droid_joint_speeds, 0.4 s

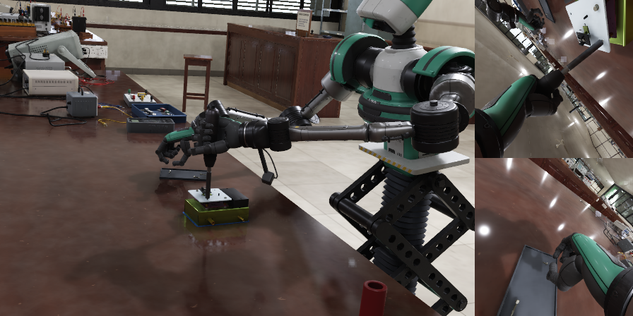R joints 31 32 -20 94 5 -70 50, 619 -318 23, 17 -3 -99, 87 -46 16, 2, tips 18 34 107, 18 59 108, 6 43 74, -10 40 66, -21 39 59. L joints 85 48 -89 90 -4 -1 -9, 705 104 201, 99 -9 -11, 10 98 14, 0, tips 35 -64 103, 20 -39 66, 5 -38 66, -10 -34 61, -22 -32 58. Torso joints 211. Base. Camera 1105 1400 540, -37 -89 -26, -93 36 8

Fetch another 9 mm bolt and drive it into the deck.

[0.00, 0.00, 0.00, 0.00, 0.00, 0.00, 0.00, 0.98, 0.000, 0.000, 0.000, 0.000, 0.000, 0.000, 0.000, 0.000, 0.000, 0.000, 0.000, 0.000, 0.000, 0.000, 0.000, -0.03, -0.02, 0.03, -0.03, -0.01, 0.02, -0.01, 1.00, 0.000, 0.000, 0.000, 0.000, 0.000, 0.000, 0.000, 0.000, 0.000, 0.002, -0.002, -0.001, 0.000, 0.000, 0.000, 0.000, 0.000, 0.000, 0.000]
